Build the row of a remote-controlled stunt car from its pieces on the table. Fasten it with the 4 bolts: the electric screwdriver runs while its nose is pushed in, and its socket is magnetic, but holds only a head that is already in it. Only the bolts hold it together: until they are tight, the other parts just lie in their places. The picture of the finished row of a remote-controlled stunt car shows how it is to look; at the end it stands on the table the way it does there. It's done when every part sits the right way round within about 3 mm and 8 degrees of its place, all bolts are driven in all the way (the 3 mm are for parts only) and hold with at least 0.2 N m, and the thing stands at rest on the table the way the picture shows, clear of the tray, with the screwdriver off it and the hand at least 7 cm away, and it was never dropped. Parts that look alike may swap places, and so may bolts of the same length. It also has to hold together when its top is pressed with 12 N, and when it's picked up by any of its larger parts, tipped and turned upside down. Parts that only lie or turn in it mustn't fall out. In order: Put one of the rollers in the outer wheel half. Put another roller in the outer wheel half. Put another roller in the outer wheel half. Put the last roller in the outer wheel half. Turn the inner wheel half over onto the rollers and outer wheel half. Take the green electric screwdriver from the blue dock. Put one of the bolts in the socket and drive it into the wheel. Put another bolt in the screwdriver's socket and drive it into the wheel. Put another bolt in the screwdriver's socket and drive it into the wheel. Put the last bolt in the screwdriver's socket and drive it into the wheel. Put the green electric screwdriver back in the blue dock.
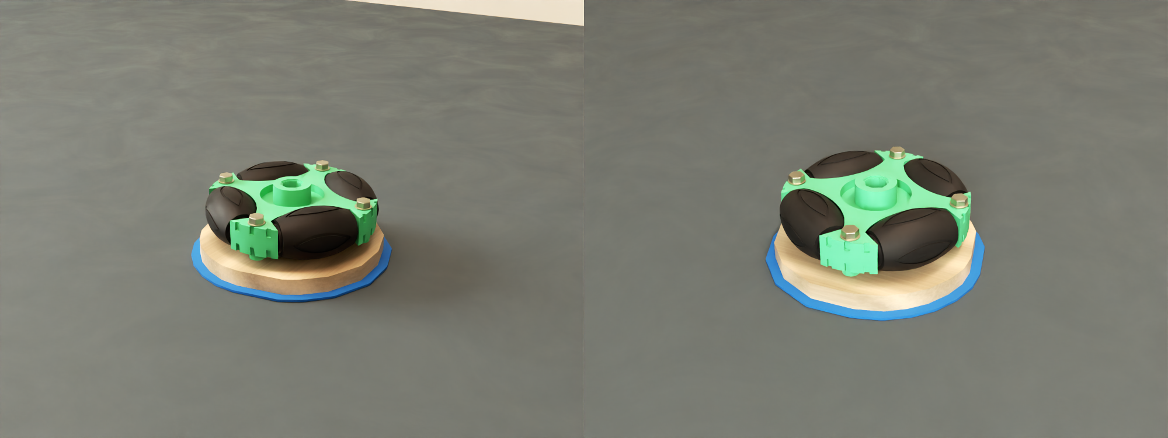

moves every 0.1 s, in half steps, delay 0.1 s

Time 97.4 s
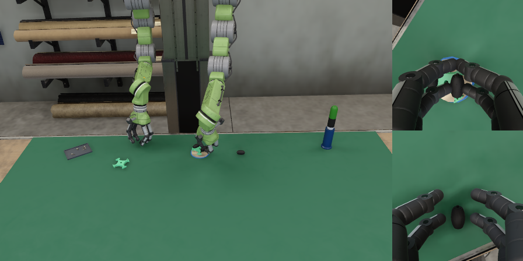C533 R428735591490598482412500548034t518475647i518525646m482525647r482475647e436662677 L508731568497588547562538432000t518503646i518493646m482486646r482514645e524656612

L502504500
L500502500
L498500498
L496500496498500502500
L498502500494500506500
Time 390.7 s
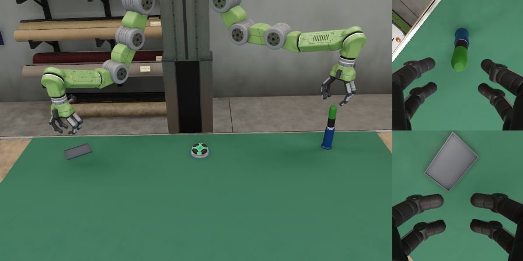C533 R361706567500600499594499466030t518477631i518523631m482523631r482477631e405664627 L644681576489599496567504426057t518537647i518463647m482464646r482537647e588628624

L498498502
hold
hold
hold
hold
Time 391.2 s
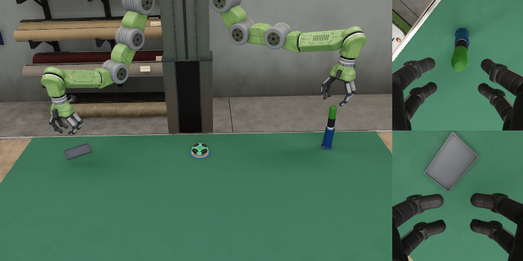C533 R361706567500600499594499466030t518477631i518523631m482523631r482477631e405664627 L644681576489599496567505426057t518537647i518463647m482464646r482537647e588627624

hold
hold
hold
hold
hold
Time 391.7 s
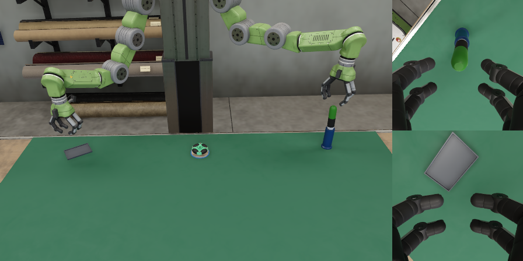C533 R361706567500600499594499466030t518477631i518523631m482523631r482477631e405664627 L644681576489599496567505426057t518537647i518463647m482464646r482537647e588627624

done
